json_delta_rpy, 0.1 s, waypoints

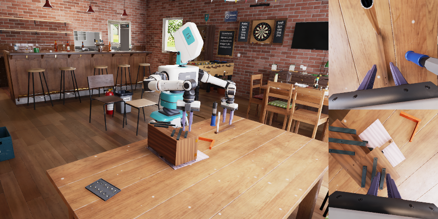R 556 -422 967, 1 0 -100, 79 61 0, 23. L 417 219 828, -1 0 -100, -100 -1 1, 49. Base. Camera 1383 -1339 1457, -71 64 -30, 66 75 4

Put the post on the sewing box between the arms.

{"right": {"position": {"x": 0.4, "y": 0.8, "z": 19.7}, "rotation": {"roll": -0.2, "pitch": 0.0, "yaw": 0.0}}, "left": {"position": {"x": 0.0, "y": 0.1, "z": -0.2}}, "base": {"forward": 0.1, "left": 0.0, "turn_left": 0.0}}
